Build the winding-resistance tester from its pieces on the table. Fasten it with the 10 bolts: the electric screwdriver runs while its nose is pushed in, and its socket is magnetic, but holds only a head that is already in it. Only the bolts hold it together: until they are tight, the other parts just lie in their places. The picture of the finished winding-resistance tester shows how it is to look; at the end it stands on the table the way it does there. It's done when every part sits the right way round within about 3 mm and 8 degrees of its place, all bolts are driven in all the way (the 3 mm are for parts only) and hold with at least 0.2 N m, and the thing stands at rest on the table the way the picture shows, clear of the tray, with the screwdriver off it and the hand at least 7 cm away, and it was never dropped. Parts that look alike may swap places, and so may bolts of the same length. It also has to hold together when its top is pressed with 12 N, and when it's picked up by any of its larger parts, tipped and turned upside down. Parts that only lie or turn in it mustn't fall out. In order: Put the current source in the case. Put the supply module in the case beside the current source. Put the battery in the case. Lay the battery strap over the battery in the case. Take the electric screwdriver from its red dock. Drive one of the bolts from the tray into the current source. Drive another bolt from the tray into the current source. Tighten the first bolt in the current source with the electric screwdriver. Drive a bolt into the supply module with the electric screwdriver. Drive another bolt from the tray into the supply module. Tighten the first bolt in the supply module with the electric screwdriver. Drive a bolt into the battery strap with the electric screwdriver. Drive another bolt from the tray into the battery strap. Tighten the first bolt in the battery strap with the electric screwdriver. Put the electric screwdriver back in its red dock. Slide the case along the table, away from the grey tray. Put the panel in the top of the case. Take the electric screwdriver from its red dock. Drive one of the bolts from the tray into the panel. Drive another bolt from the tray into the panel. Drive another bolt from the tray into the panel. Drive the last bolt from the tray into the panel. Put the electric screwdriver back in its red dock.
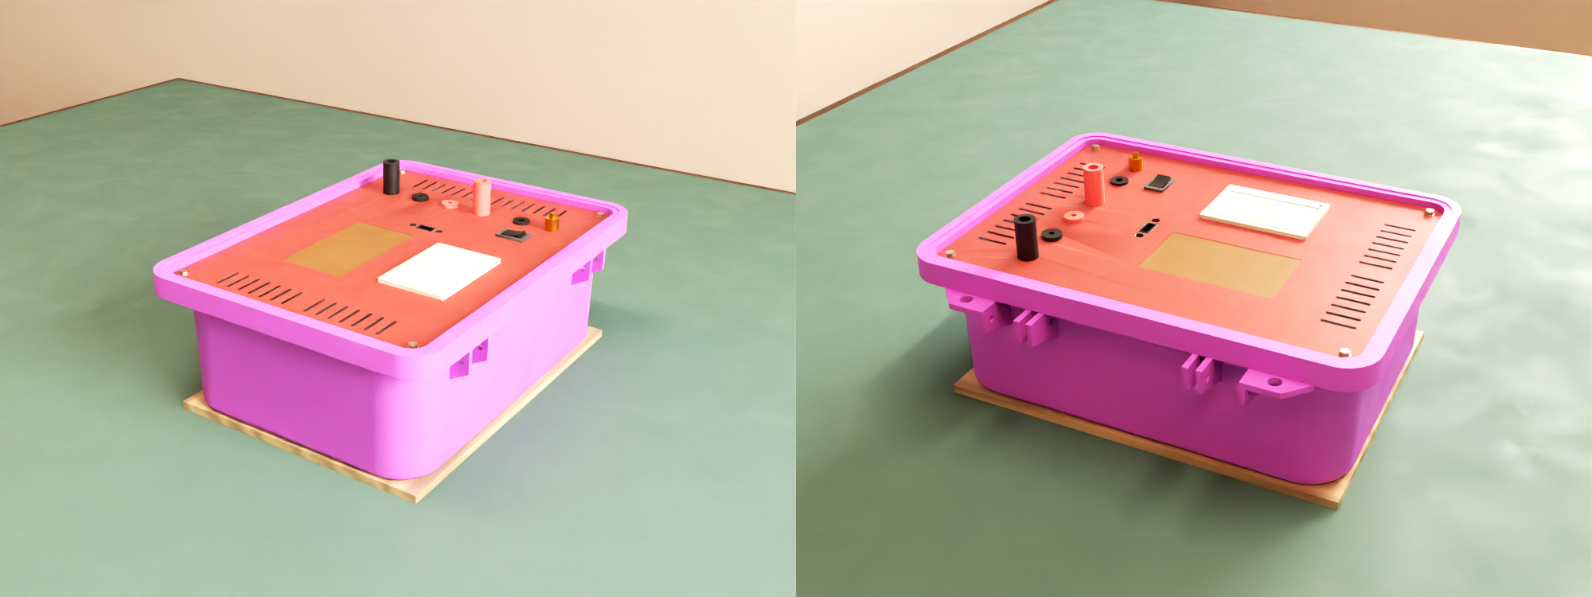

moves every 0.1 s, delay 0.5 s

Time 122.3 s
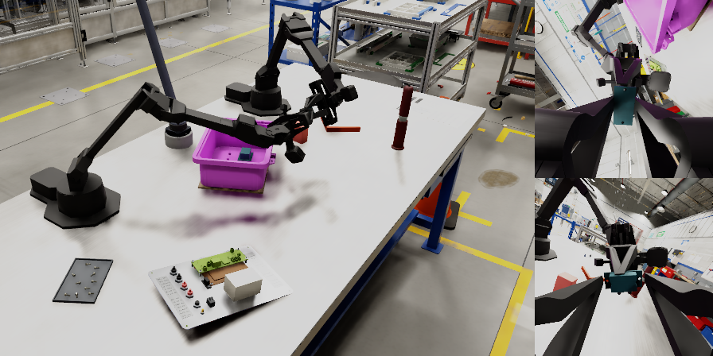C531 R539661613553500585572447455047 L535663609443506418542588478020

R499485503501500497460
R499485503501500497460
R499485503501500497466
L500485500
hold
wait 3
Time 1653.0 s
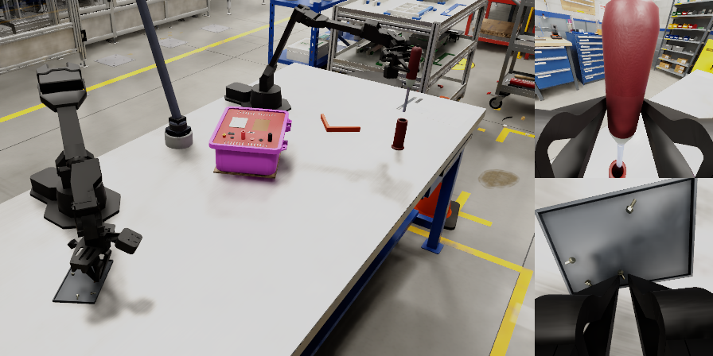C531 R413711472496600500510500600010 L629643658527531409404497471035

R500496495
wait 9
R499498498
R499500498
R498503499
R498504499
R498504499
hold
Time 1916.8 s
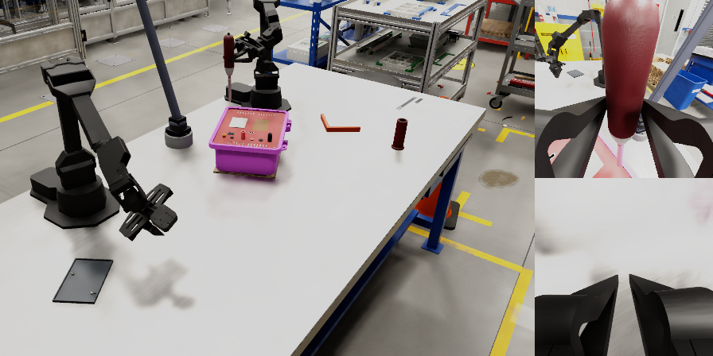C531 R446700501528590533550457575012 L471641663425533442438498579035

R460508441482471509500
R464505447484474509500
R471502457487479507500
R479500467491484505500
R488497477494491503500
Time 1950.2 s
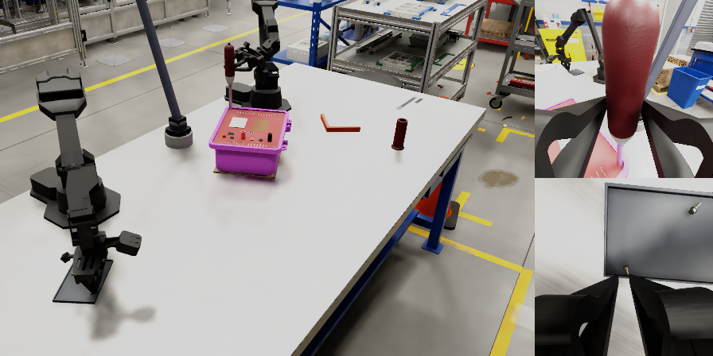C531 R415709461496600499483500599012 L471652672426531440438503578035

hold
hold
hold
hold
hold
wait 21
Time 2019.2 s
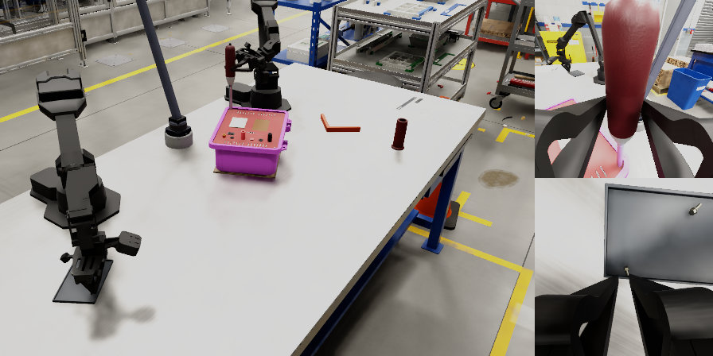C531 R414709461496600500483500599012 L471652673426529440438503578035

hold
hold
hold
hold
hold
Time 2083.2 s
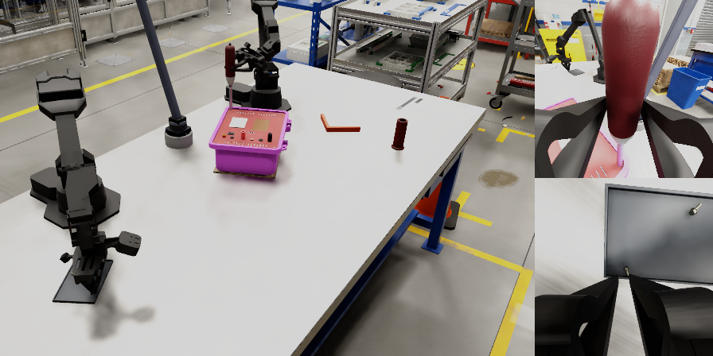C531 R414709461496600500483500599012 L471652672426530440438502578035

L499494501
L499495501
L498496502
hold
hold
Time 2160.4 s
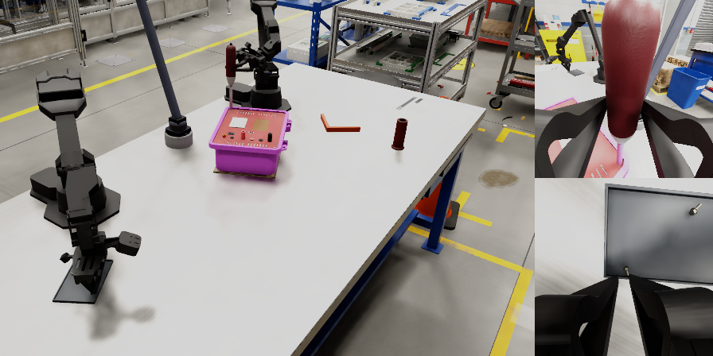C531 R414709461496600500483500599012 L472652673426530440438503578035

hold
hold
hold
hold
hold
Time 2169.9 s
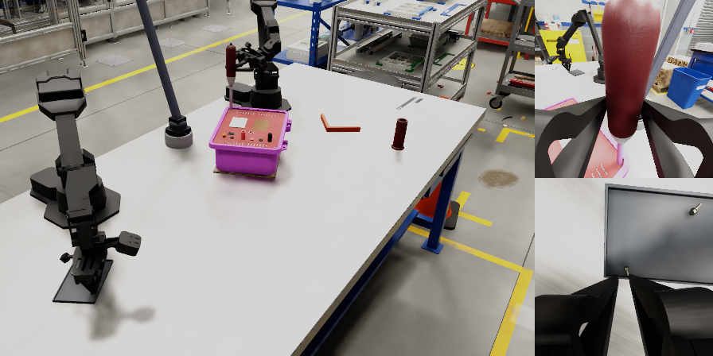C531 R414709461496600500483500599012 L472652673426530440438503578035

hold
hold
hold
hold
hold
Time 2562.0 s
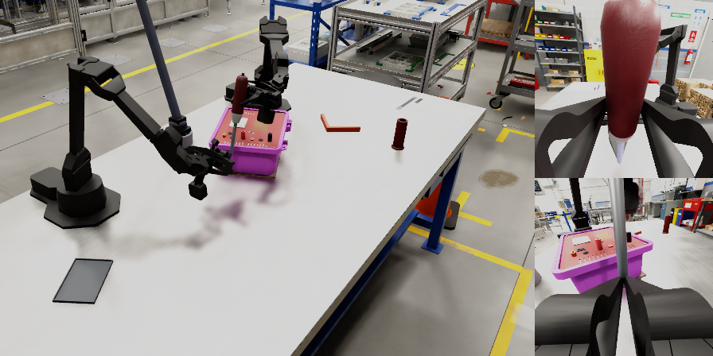C531 R482683579547532583587501450001 L483646581439512421421500561035

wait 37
R505486499502501496517
R504488500501501497500
R503490501501500497500
R502491502
hold
hold
hold
hold
hold
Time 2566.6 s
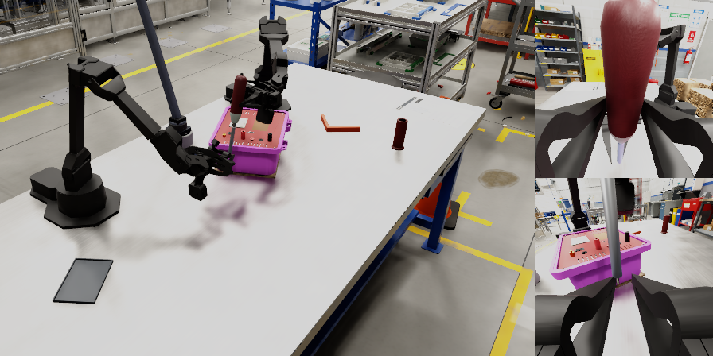C531 R482683579547532582586501450018 L482646581439512422421500562035

hold
hold
hold
hold
hold
hold
hold
hold
hold
hold
hold
hold
hold
hold
hold
hold
hold
hold
hold
hold
hold
hold
hold
R502490503
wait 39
R500490499501500497500 L502484501497500500500
R498489495500500497500 L501479502496500500500
R494488490 L501477502
R491487483 L500476503495500501500
R489484477497499494500 L498470505
R488481473494496491500 L494463510494501501500
R486479472487490485500 L487461517496502499500
R483480472481485481500 L479459525498503498500
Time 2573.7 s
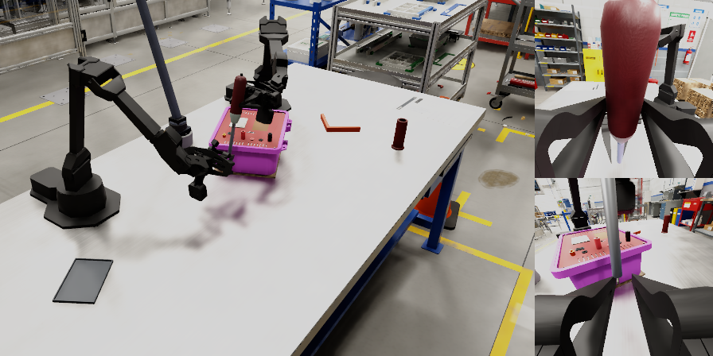C531 R482683579547532582587501450018 L482647582439513422421500562035

R482479471474479477500 L468456536500505496500
R482480469469475475500 L459458544502506494500
R482480469466472475500 L456462548503507493500
R483482468465471476500 L458467548503507492500
R484482470465470478500 L466473542502506493500
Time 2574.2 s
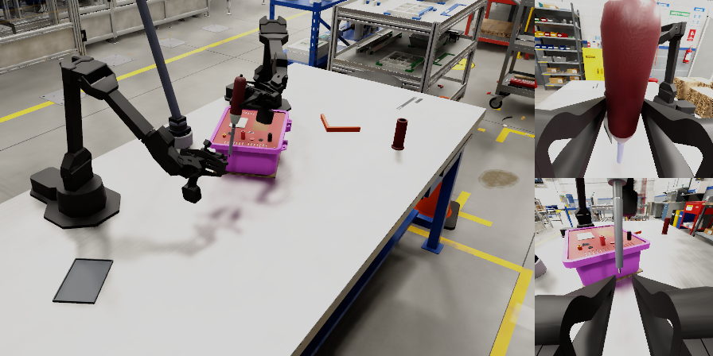C531 R477681571545534582589494454018 L482647582439514422422499562035

R484483471464468479500 L476479534500504495500
R484482471464467481500 L485488522499502497500
R484482471463466483500 L492495511499501500500
R484481471464465485500 L496494505498500501500
R484480470464465487500 L498488503497500501500
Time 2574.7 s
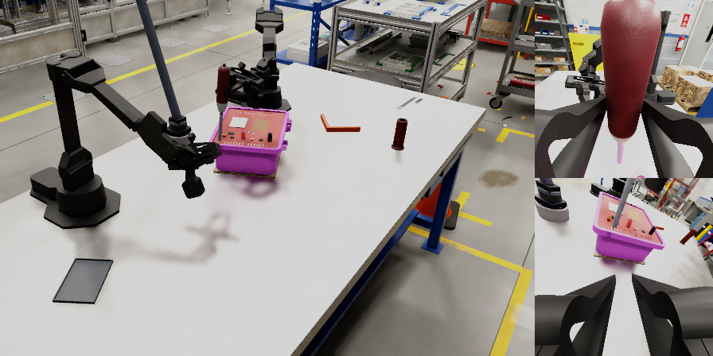C531 R468677561530556577591459495018 L469644596435527429426499567035

R484479469464465490500 L498485502
R484478468463465493500
R485477470465466495500
R487476471468468497500
R490477476474475498500
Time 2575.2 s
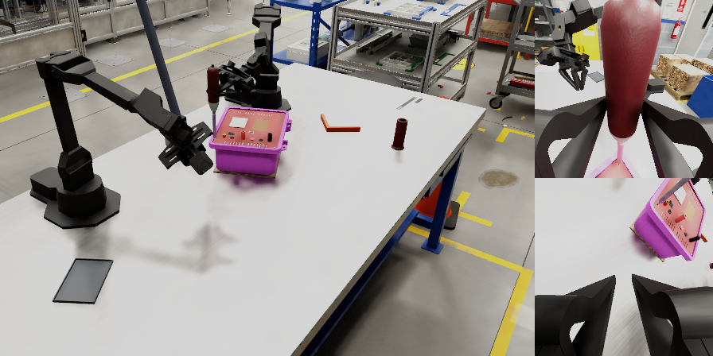C531 R460674550513584553571454554018 L463648604434534434429499570035

R493480481480481498500
R497484488487488498500
hold
hold
R503489499
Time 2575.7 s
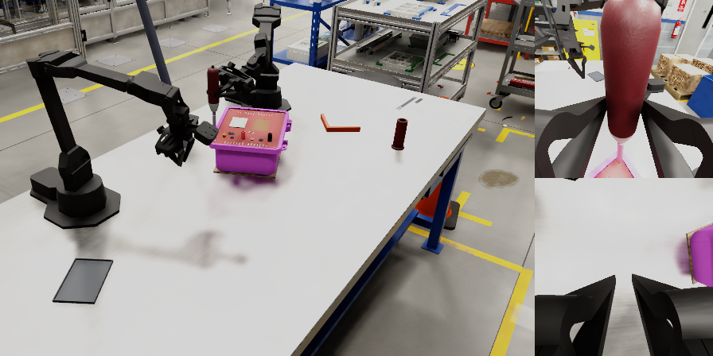C531 R453670539501599514533487593018 L463648604434535433429499570035

R503489500499499496500
hold
hold
hold
hold
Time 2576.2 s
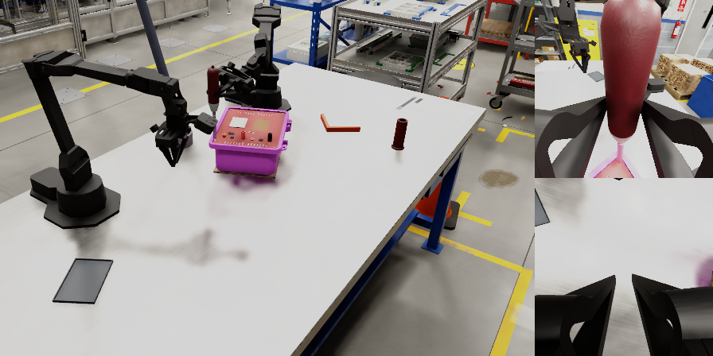C531 R450668534497600496517504598018 L463648604434535433429499570035

hold
hold
hold
hold
hold
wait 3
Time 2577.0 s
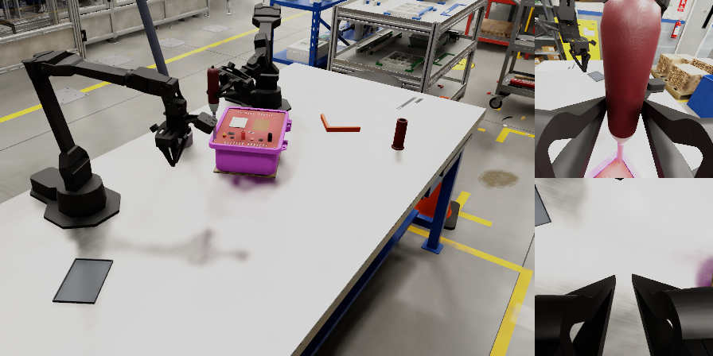C531 R450667533497600496517504598018 L463648604434535433429499570035

hold
hold
hold
hold
hold
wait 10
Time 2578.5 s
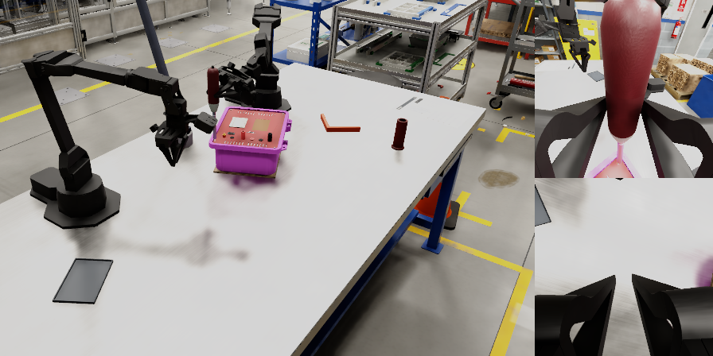C531 R450667533497600496517505598018 L463648604434535434429499570035

hold
hold
hold
hold
hold
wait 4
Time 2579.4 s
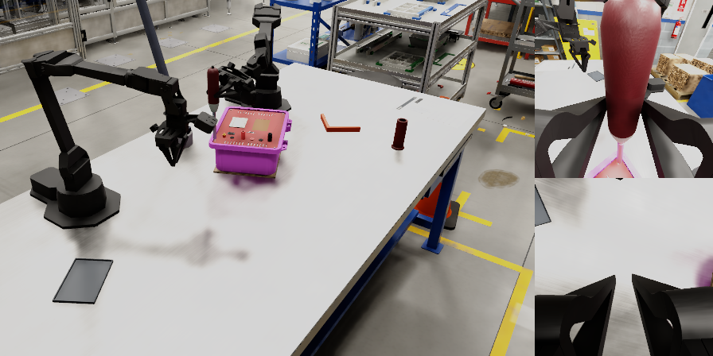C531 R450667533497600496517505598018 L463648604434535434429499570035

hold
hold
hold
hold
hold
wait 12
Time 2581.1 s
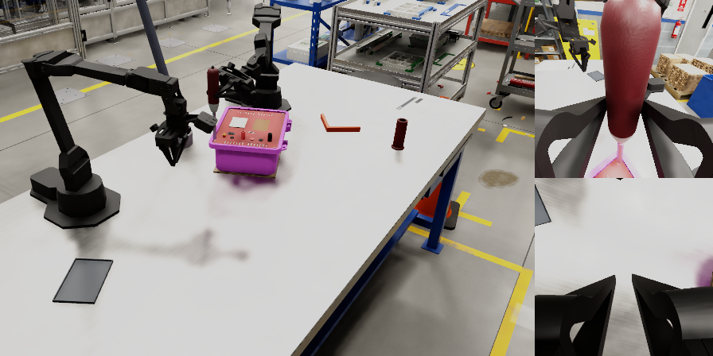C531 R450667533497600496517505598018 L463648604434535434429499570035

hold
hold
hold
hold
hold
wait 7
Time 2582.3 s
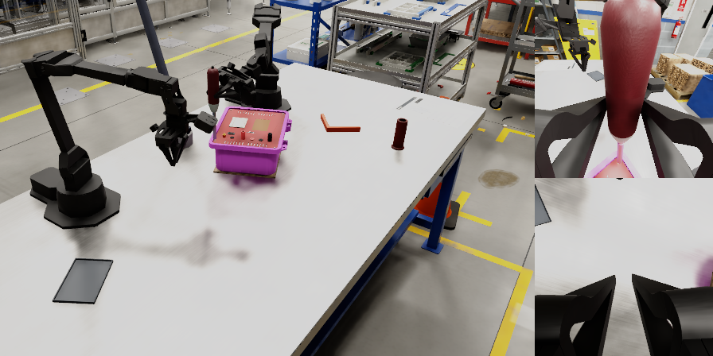C531 R450667533497600496517505598018 L463648604434535434429499570035

hold
hold
hold
hold
hold
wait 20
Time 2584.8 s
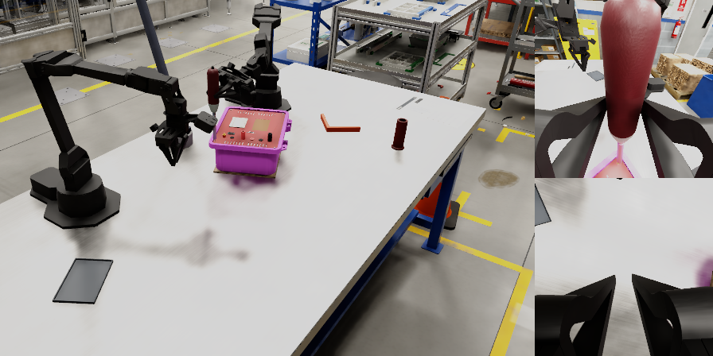C531 R450667533498600496517505598018 L463649604434535434429499570035

hold
hold
hold
hold
hold
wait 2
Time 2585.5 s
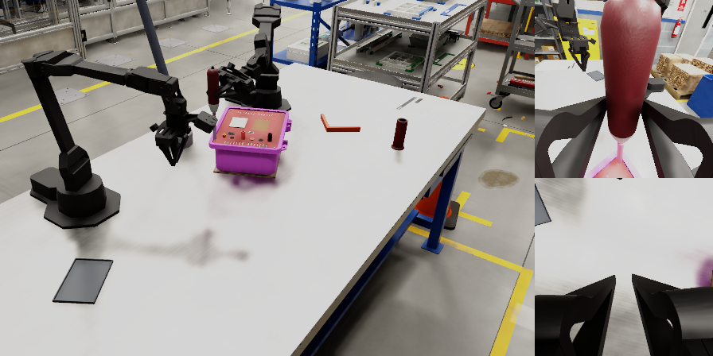C531 R450667533498600496517505598018 L463649604434535434429499570035

hold
hold
hold
hold
hold
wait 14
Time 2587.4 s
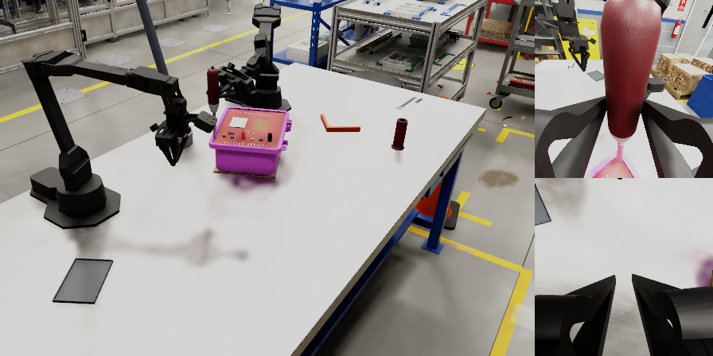C531 R450667533498600496517505598018 L463649604434535434429499570035

hold
hold
hold
hold
hold
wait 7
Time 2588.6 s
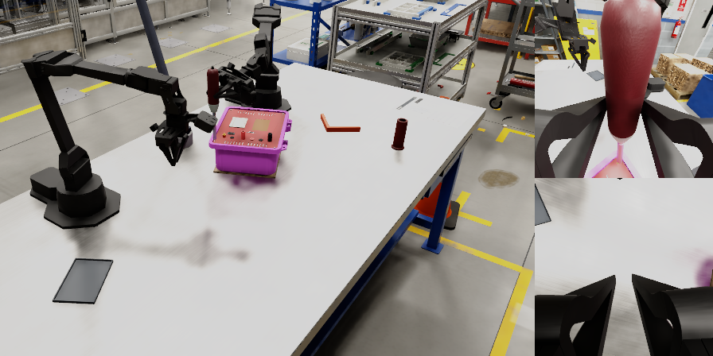C531 R450667533498600496517505598018 L463649604434535434429499570035

hold
hold
hold
hold
hold
L498480501
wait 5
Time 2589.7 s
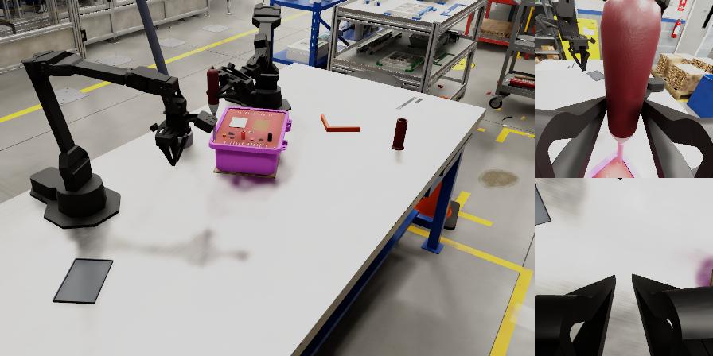C531 R450667533498600496517505598018 L463649604434535434429499570035

hold
hold
hold
hold
hold
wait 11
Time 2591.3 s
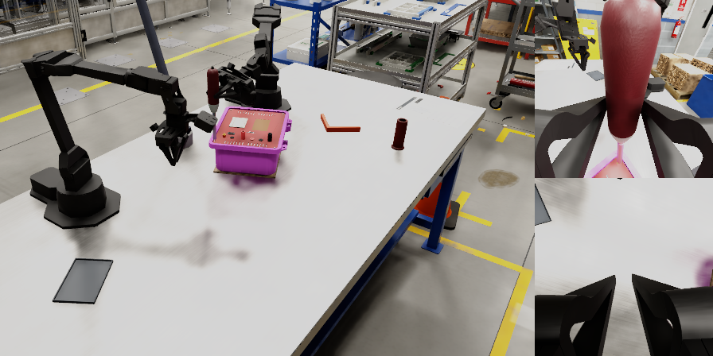C531 R450667533498600496517505598018 L463649604434535434429499570035

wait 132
L499480501
L501483501
L503487500
L504488500
hold
hold
hold
hold
hold
hold
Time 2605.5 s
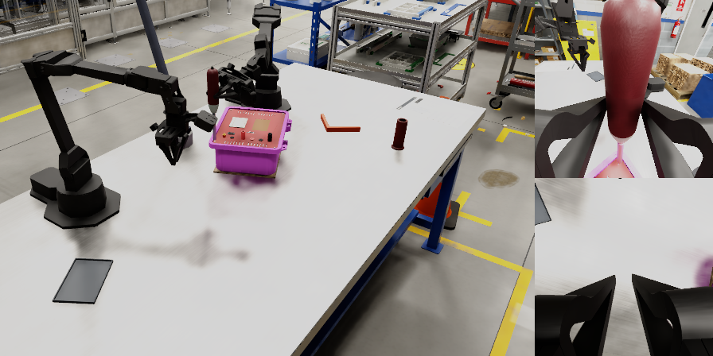C531 R450667534498600496517505598018 L463649604434534434429500571035

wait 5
L502487501
hold
hold
L502487500
L502489500
hold
hold
hold
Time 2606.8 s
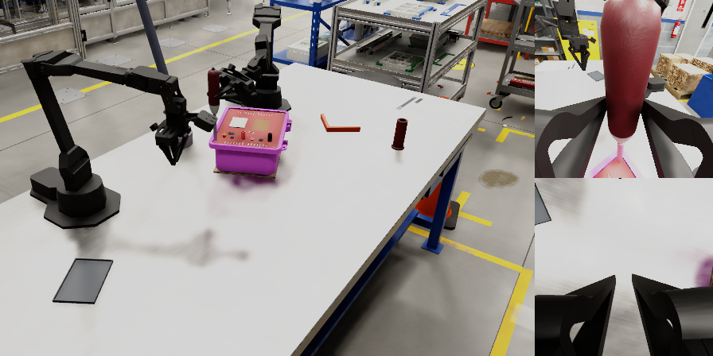C531 R450667534498600496517505598018 L464650604434535434429500571035

L502489499
hold
hold
L502488500
hold
L500487500
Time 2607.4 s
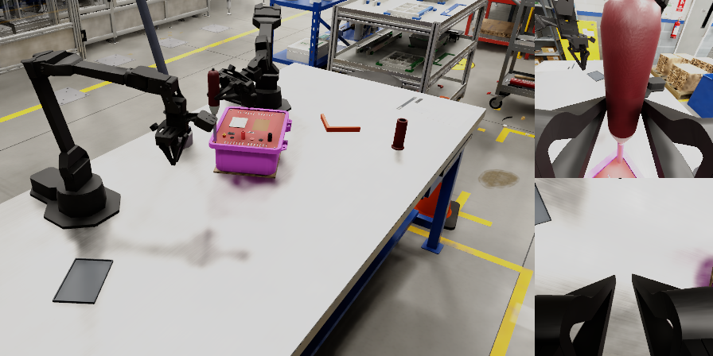C531 R450667534498600496517505598018 L464650604433534434429500571035

L499485499
L498485499
hold
hold
hold
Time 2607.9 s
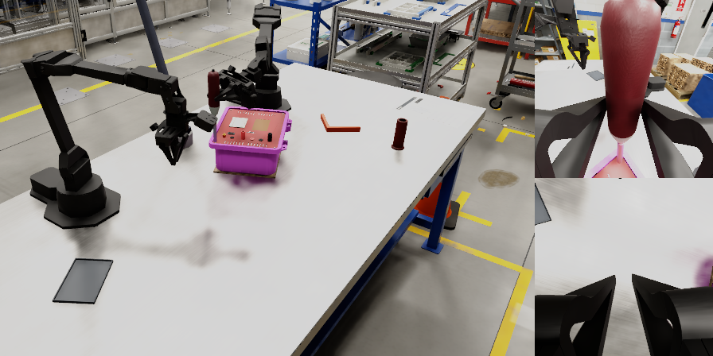C531 R450667534498600496517505598018 L464651604433534434429500571035

hold
hold
hold
hold
hold
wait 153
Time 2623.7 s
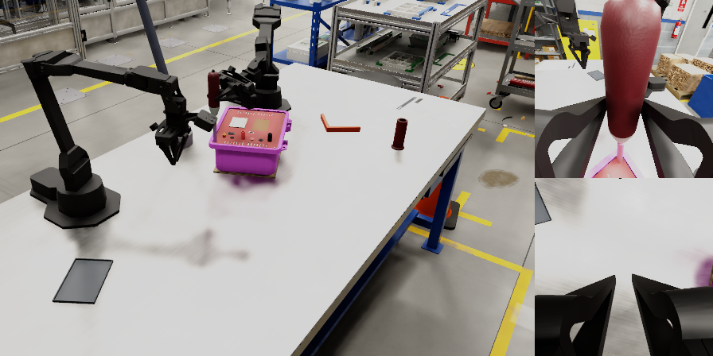C531 R450666534498600496517505599018 L464651604434534433429499570035

hold
hold
hold
hold
hold
hold
hold
hold
hold
hold
hold
hold
hold
hold
hold
hold
hold
hold
hold
hold
hold
hold
L499484501
L499484502
hold
L499483503
L499483504
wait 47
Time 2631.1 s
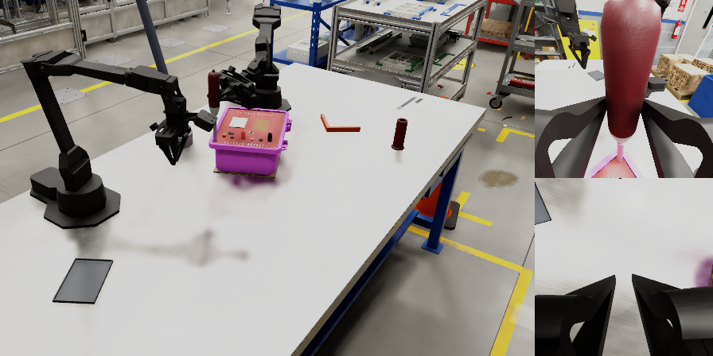C531 R450666534499600496517505599018 L464651604434534433429499570035

hold
hold
hold
hold
hold
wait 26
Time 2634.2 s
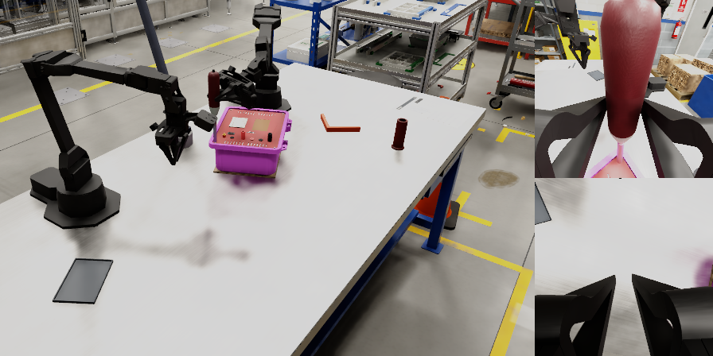C531 R450666534499600496517505599018 L464651604434534433429499570035

hold
hold
hold
hold
hold
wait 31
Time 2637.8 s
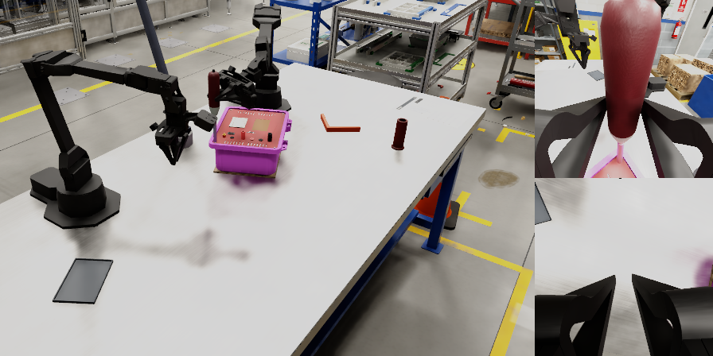C531 R450666534499600496517505599018 L464651604434534433429499570035

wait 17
L499485501
L499486500
L499487498
L499488497
hold
L499488497
hold
hold
hold
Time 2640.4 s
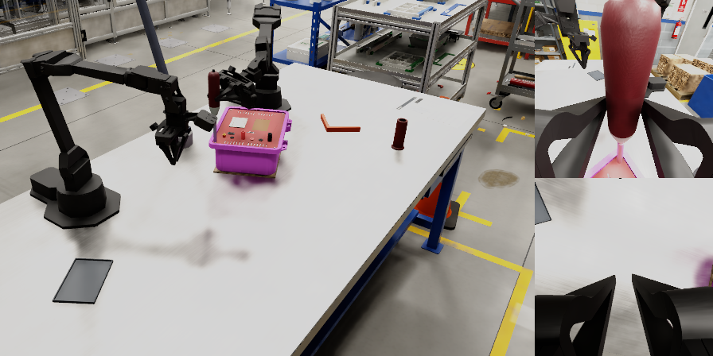C531 R450666534499600496517505599018 L464651604434534433429499570035

hold
hold
hold
hold
hold
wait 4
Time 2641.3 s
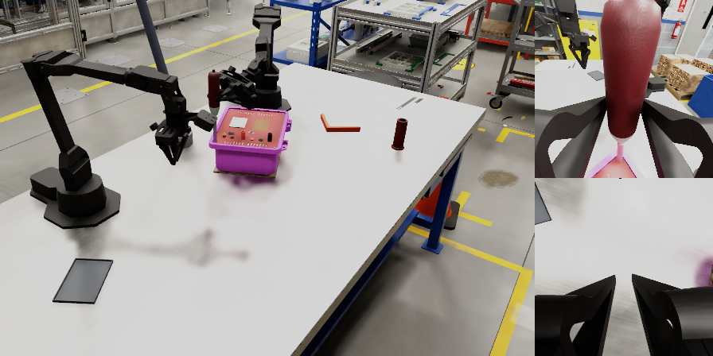C531 R450666534499600496517505599018 L464651604434534433429499570035

hold
hold
hold
hold
hold
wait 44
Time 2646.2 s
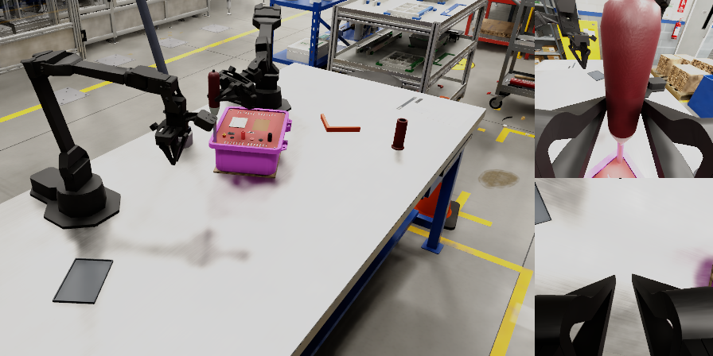C531 R450666534499600496517505599018 L464651604434534433429499570035

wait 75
L499489499
hold
L500490500
L500490501
L501491501
L502492502
hold
L502492503
L503492503
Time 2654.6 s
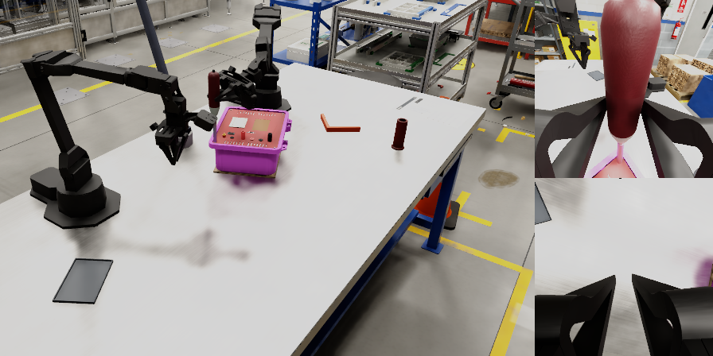C531 R450666534499600496516505599018 L464651604434534433429499570035

L503492503
L503493503
L504493504
hold
hold
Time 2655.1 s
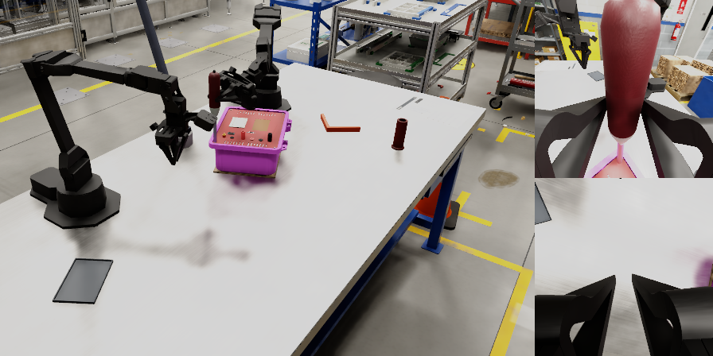C531 R450666534499600496516505599018 L464652604433533433429499570035

hold
hold
hold
hold
hold
hold
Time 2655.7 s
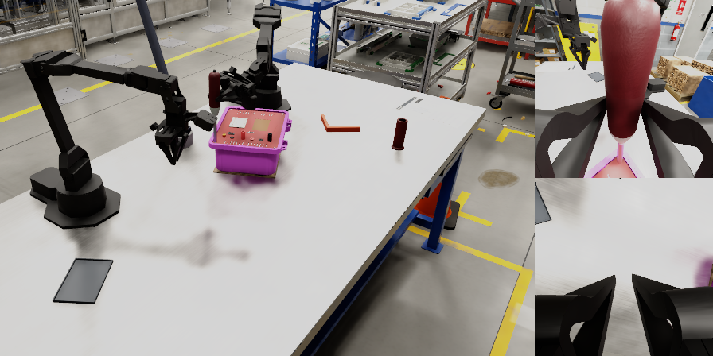C531 R450666534499600496516505599018 L464652604433532433429499571035

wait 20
L504494503
L504495503
L503496503
hold
L503497503
hold
hold
hold
hold
hold
hold
hold
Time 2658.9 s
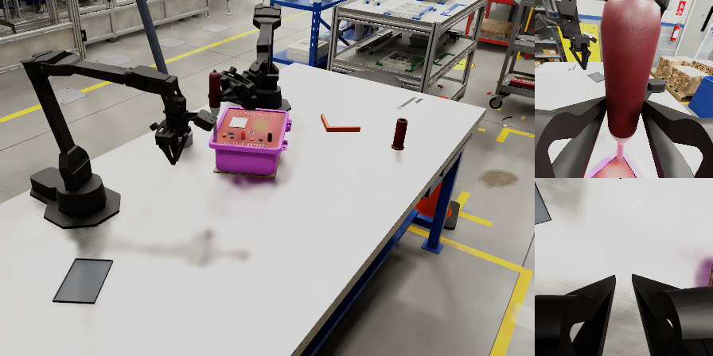C531 R450666534499600496516505599018 L464652605433532433429499570035

hold
hold
hold
hold
hold
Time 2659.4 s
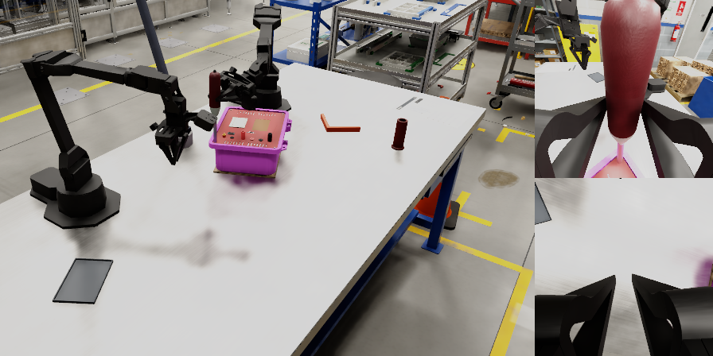C531 R450666534499600496516505599018 L464652605433532433429499570035

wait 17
L503496503
hold
hold
L502496503
hold
L502497504
hold
hold
hold
hold
hold
hold
hold
hold
hold
hold
hold
hold
hold
hold
hold
hold
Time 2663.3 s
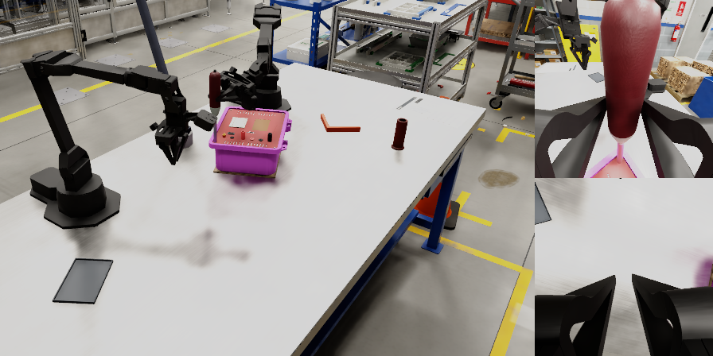C531 R450666534499600496516505599018 L464652605433532433429500570035

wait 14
L502497503
L503498503
L503499503
hold
L503499502
L503499502
hold
hold
hold
hold
hold
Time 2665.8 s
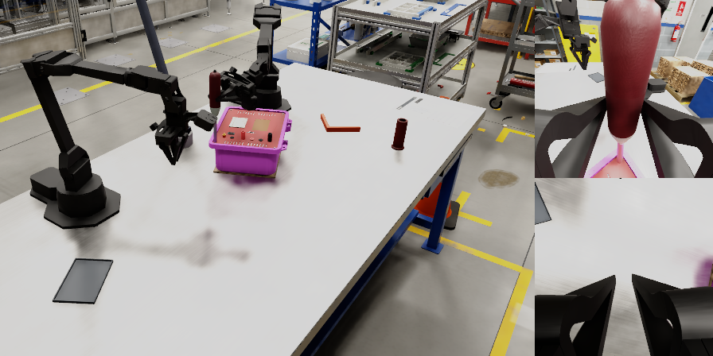C531 R450666534499600496516505599018 L464652605433532433429500570035

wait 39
L503500502
L503501502
L503502502
L503503502
L503503502
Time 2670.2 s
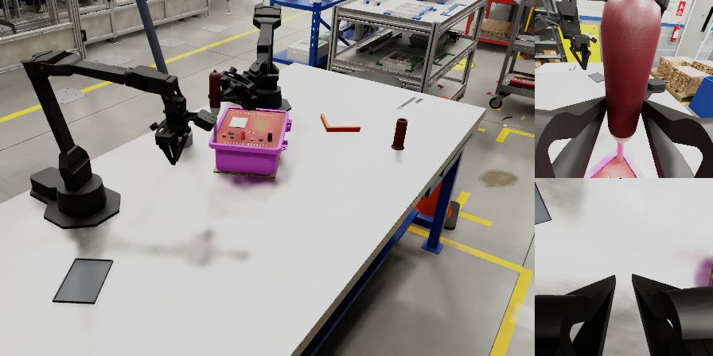C531 R450666534499600496516505599018 L464652605433532433429500570035

L502504502
L502505502
L501505502
hold
hold
L501504501
